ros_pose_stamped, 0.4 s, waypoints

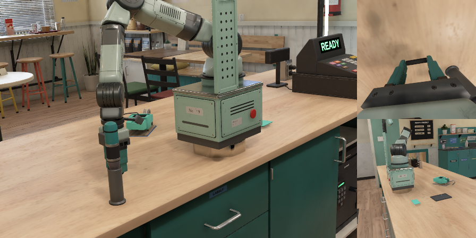R 53 430 55, 0 0 -100, -100 6 0, 53. Camera -1038 1251 552, 68 -69 -26, -72 -69 -5
pose: {position: {x: 0.0527, y: 0.4305, z: 0.0548}, orientation: {x: -0.685, y: 0.729, z: 0.001, w: 0.002}}
gripper: {position: 0.0534}

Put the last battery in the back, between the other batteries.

pose: {position: {x: 0.1645, y: 0.3220, z: 0.1025}, orientation: {x: -0.746, y: 0.666, z: 0.000, w: -0.002}}
gripper: {position: 0.0476}
